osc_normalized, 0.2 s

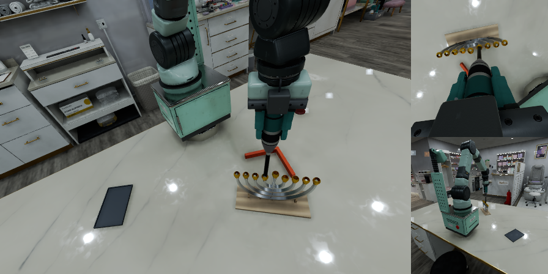R 441 -20 1054, 0 0 -100, -68 -73 0, 37. Camera 637 -253 1330, -67 29 -68, 51 84 -15

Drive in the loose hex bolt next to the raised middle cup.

[0.000, 0.000, -0.014, 0.000, 0.000, 0.000, 0.56]
